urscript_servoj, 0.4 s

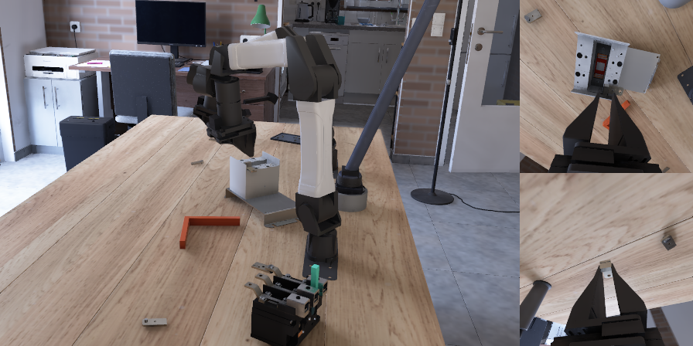R joints -9 21 92 56 92 6, 426 -359 824, 20 -7 -98, 26 97 -1, 16. L joints 36 6 94 79 81 75, 257 71 913, -7 -15 -99, -63 77 -7, 21. Camera 65 1336 1302, 12 -94 -33, -99 -14 3
servoj([-0.1555, 0.3654, 1.6009, 0.9698, 1.6061, 0.0980]) # right
rq_move(199) # right
servoj([0.6288, 0.0968, 1.6322, 1.3784, 1.4099, 1.3134]) # left
rq_move(185) # left

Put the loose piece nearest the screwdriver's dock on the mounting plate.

servoj([0.0657, 0.3934, 1.4900, 1.0677, 1.5733, -0.0870]) # right
rq_move(233) # right
servoj([0.5113, 0.1650, 1.5498, 1.3929, 1.4363, 1.2524]) # left
